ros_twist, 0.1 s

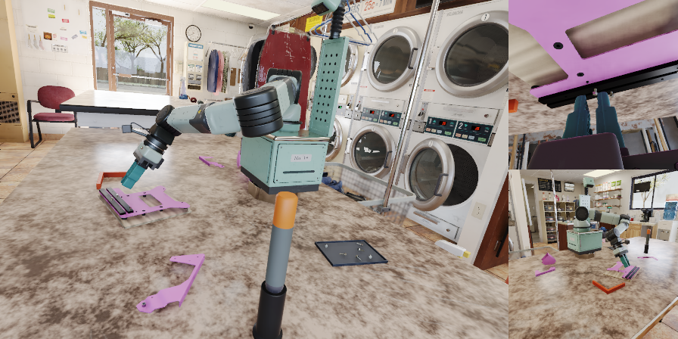R 493 -10 66, 56 8 -82, -14 99 0, 11. Camera 500 835 371, -42 -86 -28, -91 41 10

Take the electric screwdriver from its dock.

twist: {linear: {x: -0.032, y: 0.038, z: 0.061}, angular: {x: 0.11, y: 0.13, z: -0.08}}
gripper: {position: 0.011}
